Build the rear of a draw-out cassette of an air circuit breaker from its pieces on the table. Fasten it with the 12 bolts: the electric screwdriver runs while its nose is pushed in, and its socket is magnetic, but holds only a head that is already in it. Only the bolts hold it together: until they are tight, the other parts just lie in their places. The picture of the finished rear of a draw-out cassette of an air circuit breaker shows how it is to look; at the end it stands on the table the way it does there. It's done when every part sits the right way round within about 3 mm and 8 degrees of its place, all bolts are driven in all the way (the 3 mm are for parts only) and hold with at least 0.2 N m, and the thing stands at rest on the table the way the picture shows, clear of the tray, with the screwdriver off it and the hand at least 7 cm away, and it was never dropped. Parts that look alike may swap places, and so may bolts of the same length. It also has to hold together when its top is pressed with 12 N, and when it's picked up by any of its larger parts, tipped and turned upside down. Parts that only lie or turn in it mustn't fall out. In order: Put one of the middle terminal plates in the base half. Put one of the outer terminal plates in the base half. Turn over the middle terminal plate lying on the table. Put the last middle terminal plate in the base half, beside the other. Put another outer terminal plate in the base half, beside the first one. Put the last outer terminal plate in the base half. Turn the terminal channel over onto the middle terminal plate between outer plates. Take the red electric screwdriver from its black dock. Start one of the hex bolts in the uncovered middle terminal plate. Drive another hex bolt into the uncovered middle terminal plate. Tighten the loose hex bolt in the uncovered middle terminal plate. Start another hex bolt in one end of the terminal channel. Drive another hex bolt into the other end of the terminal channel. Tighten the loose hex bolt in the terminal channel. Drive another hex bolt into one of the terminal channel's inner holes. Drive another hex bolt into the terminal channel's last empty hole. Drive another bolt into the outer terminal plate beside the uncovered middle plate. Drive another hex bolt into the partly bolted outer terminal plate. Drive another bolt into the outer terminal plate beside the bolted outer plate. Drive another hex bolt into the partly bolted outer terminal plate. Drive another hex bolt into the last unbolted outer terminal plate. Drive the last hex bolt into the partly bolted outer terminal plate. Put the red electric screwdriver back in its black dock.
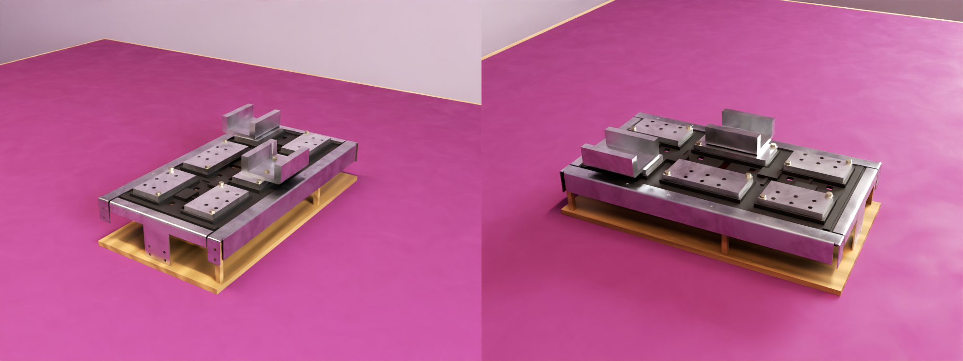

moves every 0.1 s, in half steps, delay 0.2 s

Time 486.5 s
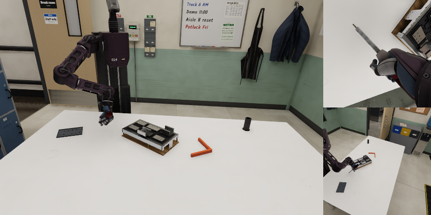C524 R418644494456545422562578510000t530551588i516528563m505529564r493524562l483524561e365577514

R598474499491478481500
R598476499491478481500m500506477e552498492
R597476500492480483500l498511476
R597474502492480483500
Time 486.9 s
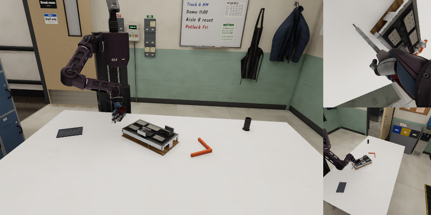C524 R438639494473545415569571515000t531551587i516528563m505529564r493524562l483524561e375579513

R596476506494478483500
R598476507494478483500
R600478507492480483500
R602478505492480483500t498510494
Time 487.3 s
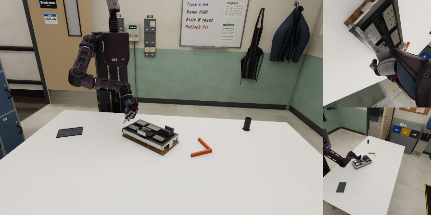C524 R458634494490542410574564522000t531551587i516528563m505529564r493524562l483524561e386579512

R601478503494478483500
R597478504494478483500
R596478504492478483500e556494509
R593480503492480483500
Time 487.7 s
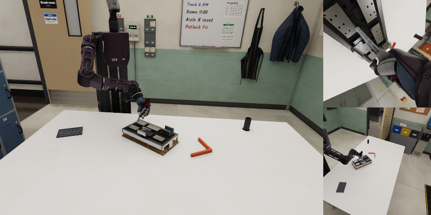C524 R479630495508537407577557529000t531551587i516528563m505528564r493524562l483523561e397580513

R593480503494480483500
R589480504494480485500
R577482502495482487500
R560486502495486489500
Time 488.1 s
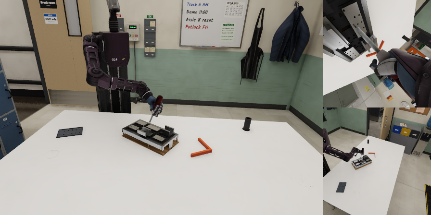C524 R499626495524530408578550537000t531551587i516528563m505528564r493524562l483523561e409579516

R542494502496490493500
R525504502499494494500
R511512504
R501518504500498498500
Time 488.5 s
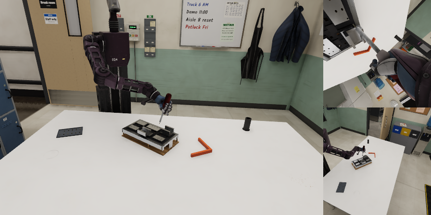C524 R513623495535524410578545543000t531551587i516528563m505528564r493524562l483523561e417579520

R495520503500498500500
R492520502
R492516502
hold
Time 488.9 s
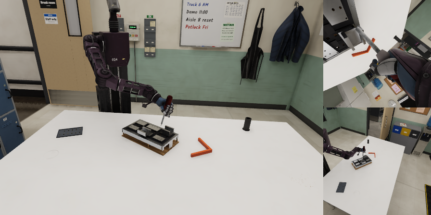C524 R514626496537523410578544544000t531551587i516528563m505528564r493524562l483523561e418582522

Rt497510494
R500498502502500501500
hold
hold
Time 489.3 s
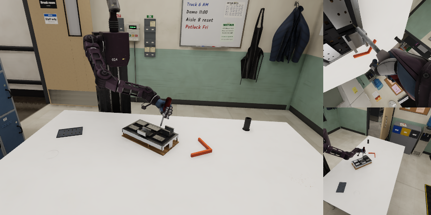C524 R513629495538523410578544544000t531551587i516528563m505528564r493524562l483523561e417583522

hold
hold
hold
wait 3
Rl499511476
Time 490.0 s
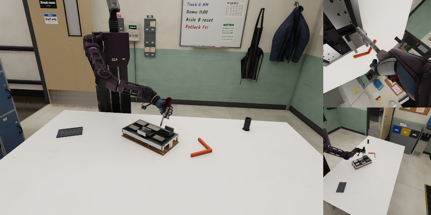C524 R513629495537524410578544544000t530551587i516528563m505528564r493524562l483523561e417583522

Rt498510494
hold
Rl498511476
hold
Ri501510481
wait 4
R497498503500500500500
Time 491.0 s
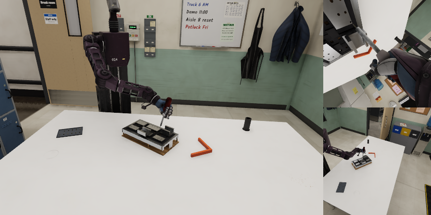C524 R513629495537524410578544544000t530551587i516528563m505528564r493524562l483523561e417583522

R497500503498498499500
R497502503
R499504504
R499504504
R499502504
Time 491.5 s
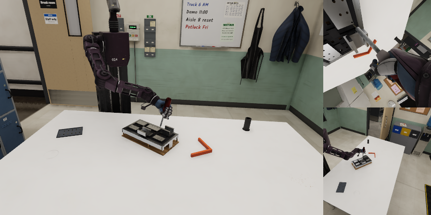C524 R513629495538522410578544544000t530551587i516528563m505528564r493524562l483523561e417583522

hold
R499500502l498511476
R499502504
R499502504
Rm501507477
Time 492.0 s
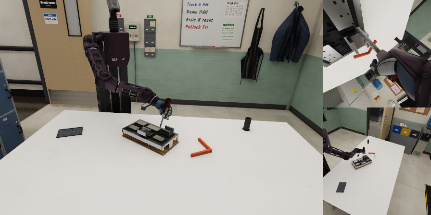C524 R512630495538522410578544544000t530551587i516528563m505528564r493524562l483523561e416584523

R500502502
hold
R499502502
R500498502
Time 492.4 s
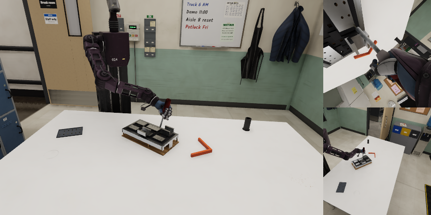C524 R512631496538522410578544545000t530551587i516528563m505528564r493524562l483523561e417584523

Rt499510494
R501498504m500507477
hold
hold
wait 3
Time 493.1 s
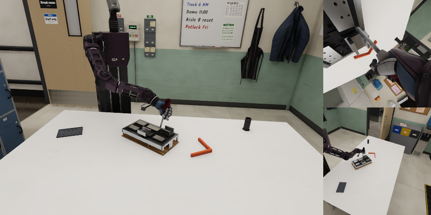C524 R513631496538523410578544545000t531551587i516528563m505528564r493524562l483523561e417584523

hold
hold
Ri500511481
Rt497510494
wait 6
R499498502502502500500m500507477
hold
R498500500
R500500502502500500500i501511482
R502500501
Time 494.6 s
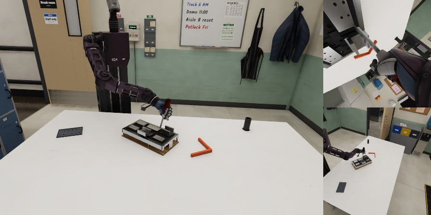C524 R512631495538523410578544544000t530551587i516528563m505528564r493524562l483523561e417585523

hold
R495494503499500494500
R486490503496500484500
R478490503497500478500
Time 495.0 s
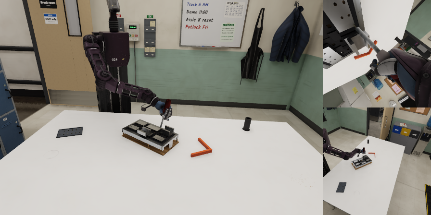C524 R513631495538523410578543544000t531551587i516528563m505528564r493524562l483523561e417585524

R475490506496500476500
R475490506496500476500
R475494508495500479500
R481496509496500482500
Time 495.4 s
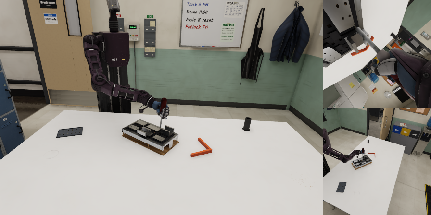C524 R508629496541515410584532543000t531551587i516528563m505528564r493524562l483523561e410590525

R489500507498500490500
R497502505499500496500i502510482
hold
hold
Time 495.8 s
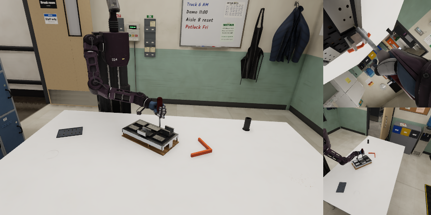C524 R505628496542509410587524543000t531551587i516528563m505528564r493524562l483523561e404596528

R501504504500500500500
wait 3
Ri501511482
hold
R500504502
R502504501
R504502501
R505502503
hold
R503502505
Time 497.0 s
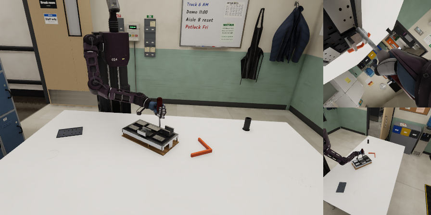C524 R505628496542509410587524543000t531551587i516528563m505528564r493524562l483523561e404597528

R501502506
R499502504i501511482
R499504502
R498504500
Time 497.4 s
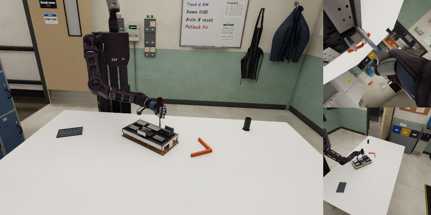C524 R505628497542509410587524543000t531551587i516528563m505528564r493524562l483523561e404597528

R500502500
R502504501
hold
Rl499511476
R500504502
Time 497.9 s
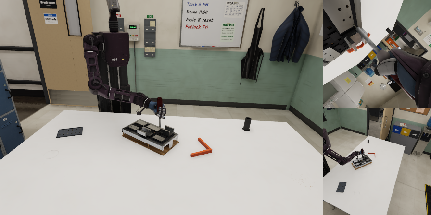C524 R505628496542509410587523543000t531551587i516528563m505528564r493524562l483523561e403597528

hold
hold
Rl498511476
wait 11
R500500502
R504496501499500504500
R512498499501500512500
R520500499503500520500
R522502499504500524500
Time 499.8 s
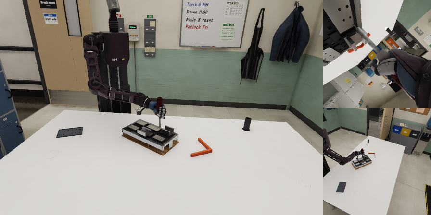C524 R505628496542510410587524543000t531551587i516528563m505528564r493524562l482523561e404596528

R522502499504500526500
R524500498506500525500
R520500499505500521500
R512498499503500514500
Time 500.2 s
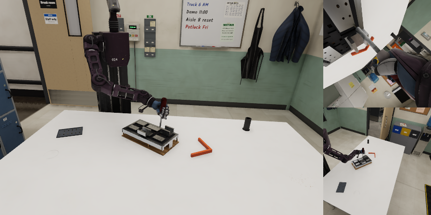C524 R509629496540517410582536543000t531551587i516528563m505528564r493524562l483523561e411590524

hold
hold
Rt498510494i500511482
hold
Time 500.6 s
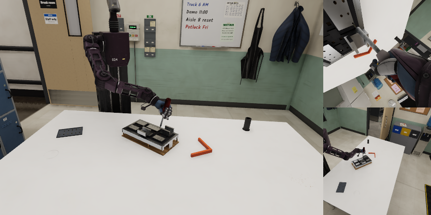C524 R512630495538523410578544544000t531551587i516528563m505528564r493524562l483523561e416584523

Rr500510476
hold
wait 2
Rr499510476
Ri501511483
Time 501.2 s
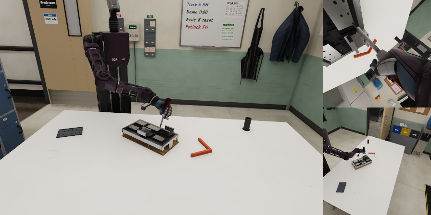C524 R512630495538523410578544544000t531552587i516528563m505528564r493524562l483523561e416584523

hold
hold
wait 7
Ri502511482
hold
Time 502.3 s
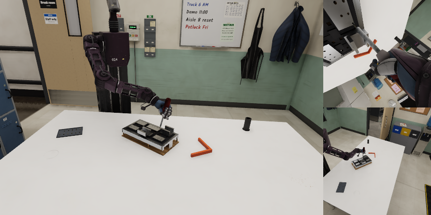C524 R512630495538523410578544544000t531552587i516528563m505528564r493524562l483523561e416584523

R499500504501500498500
R499502504
R500502502r498510476
R500500502
hold
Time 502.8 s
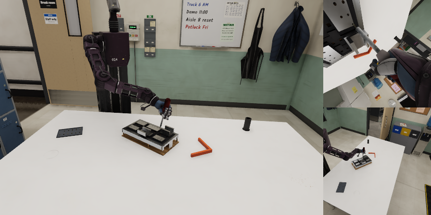C524 R512630495538523410579542544000t531552587i517528563m505528564r493524562l483523561e416585523

R499502504i501511482r499510476l499511476
hold
R499500502
R499500502
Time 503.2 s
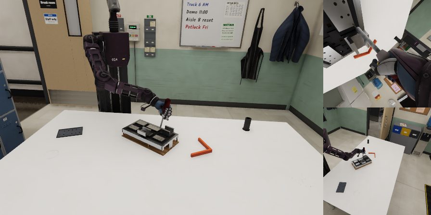C524 R512631495538523410579543544000t531552587i516528563m505528564r492524562l483523561e416585523

R497502503l498511476
R497502505
hold
hold
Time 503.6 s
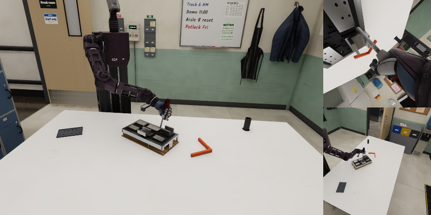C524 R512631495538523410579542544000t531552587i516528563m505528564r493524562l483523561e416586524

hold
hold
hold
hold
Ri500511482
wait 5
Ri501511482
Rr500510476
hold
R493498504499500496500
R485494506497500488500r499510476
R479492507497500480500
R477490507496500476500
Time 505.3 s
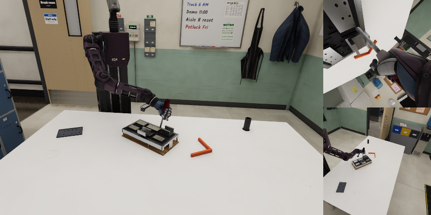C524 R511631495538522410579542544000t531552587i516528563m505528564r493524562l483523561e415586524

R477492507496500476500
R479492507495500479500
R483494506496500482500
R489496505498500490500
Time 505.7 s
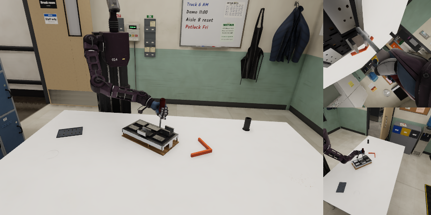C524 R507630496541514410585530543000t531552587i516528563m505528564r493524562l483523561e407594526

R495498503499498496500
Ri502511482
R499500504500500500500
hold
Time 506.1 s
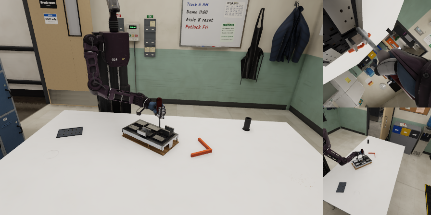C524 R505629497542508410587523543000t531552587i516528563m505528564r493524562l483523561e403598529

R501498504t497510494
hold
hold
hold
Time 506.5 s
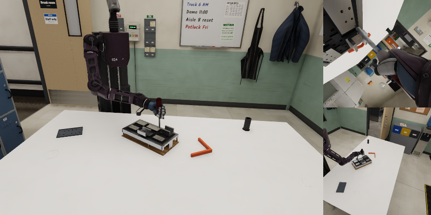C524 R505629497542508410587523543000t531552587i517528563m505528564r493524562l483523561e402598530

hold
Ri501511482
hold
hold
hold
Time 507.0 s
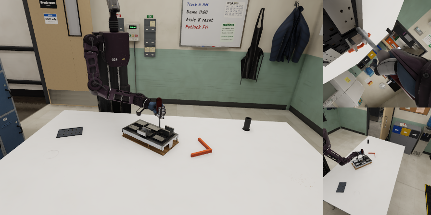C524 R505629497542508410587523543000t531552587i516528563m505528564r493524562l483523561e403598530

hold
Rt498510494
Rr498510476
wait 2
Rr499510476
Ri500511483
R500492502
R502490501501500504500
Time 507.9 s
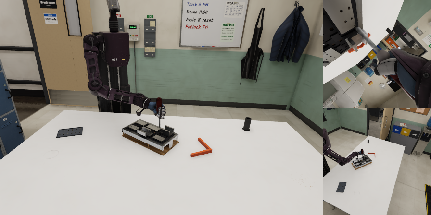C524 R505629497542508410587523543000t531552587i516528563m505528564r492524562l483523561e403598529

R510492500503500512500
R520500497505500519500
R526502498506500523500
R528502497506500525500i501511482
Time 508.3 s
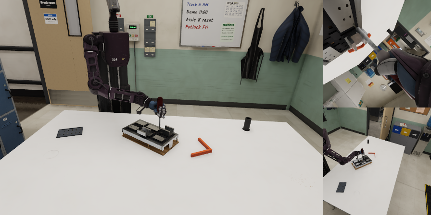C524 R506628496542510410586527543000t531552587i516528563m505528564r493522561l483523561e404596528

R526502498506500525500
R524502498506500523500
R515500501504500516500
R505498503t497510494
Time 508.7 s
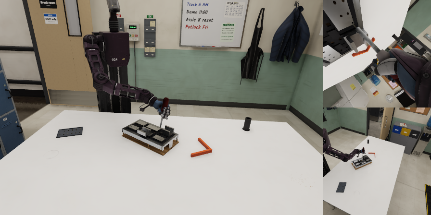C524 R511629496539520410581540544000t531552587i516528563m505528564r493522561l483523561e412588524

hold
hold
Ri502511482
hold
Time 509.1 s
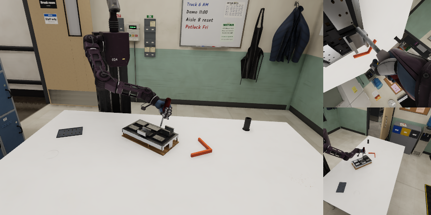C524 R512630495538522410579543544000t530552587i516528563m505528564r493522561l483523561e416585523

hold
Rr499511478
hold
hold
Rt498510494
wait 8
Ri501511483
hold
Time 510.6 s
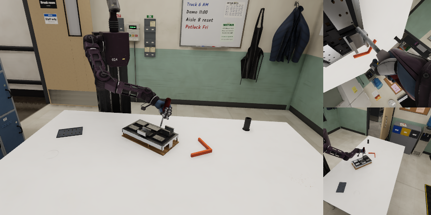C524 R512630495538523410579543544000t531552587i516528563m505528564r493522561l483523561e416585523

hold
hold
Rr498511478
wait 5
R499498504
R497500505501500498500r499511479
R495500505
R497502503
R497502503i501511482
hold
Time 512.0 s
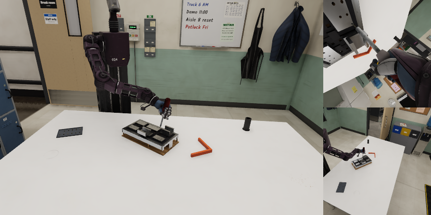C524 R512630496538522410579542544000t531552587i516528563m505528564r493522561l483523561e415586523

R499500504
R499500504
R499502502
R500498502
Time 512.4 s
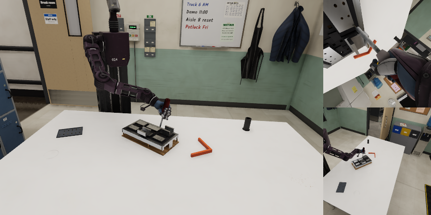C524 R511631496538522410579542544000t531552587i516528563m505528564r493522561l483523561e415586524

hold
hold
hold
hold
hold
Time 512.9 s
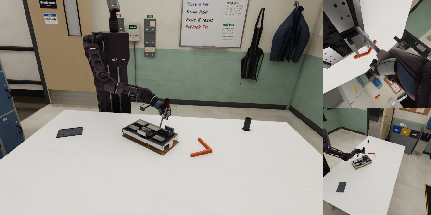C524 R512631496538523410579542544000t531552587i516528563m505528564r493522561l483523561e415586524

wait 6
Rr498511479
Rm501507478
Rt498510494
hold
hold
hold
R503498503499498502500
hold
R505498503
Rm500507478
R503498503r499512480
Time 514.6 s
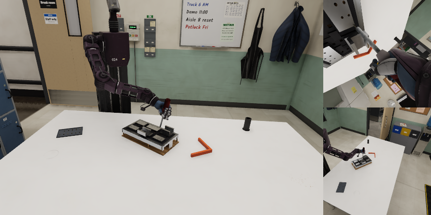C524 R512631496539522410578543545000t531552587i516528563m505528564r493522561l483523561e415586524

hold
R503498503
R500498502500500498500
R493494504500500490500
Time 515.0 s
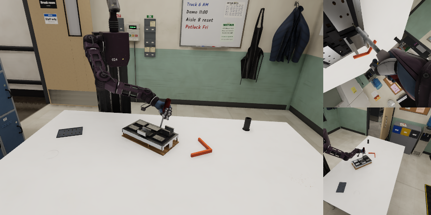C524 R512631496539522411578543545000t531552587i516528563m505528564r493523561l483523561e416586524

R481492507498502482500
R475492508496502476500
R477492507494500475500
R479494505494500477500r498511479
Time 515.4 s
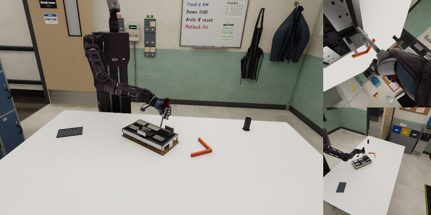C524 R511630496540519410581539544000t531552587i516528563m505528564r493523561l483523561e413589524

R480496503495500481500
R486498503497500486500
R492500502498500492500
R498502500
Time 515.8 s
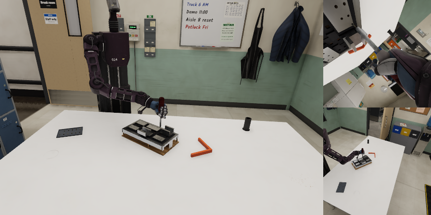C524 R507628497542510410586526543000t531552587i516528563m505528564r493523561l483523561e405596528

hold
R502502500
hold
hold
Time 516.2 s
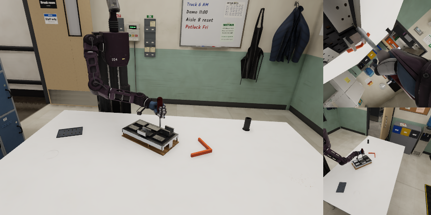C524 R506628497542508410587523543000t531552587i516528563m505528564r493523561l482523561e404598529

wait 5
R502500500
R502500501
hold
Rm500507478
R501502504t497510494r499511479
R499502502
hold
R498502500
hold
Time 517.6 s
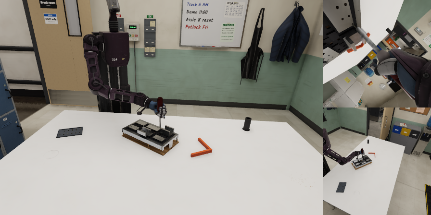C524 R506628497542508410587524543000t531552587i516528563m504528564r493523561l482523561e404598529

R500502500
hold
R500500500
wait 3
Rt498510494
hold
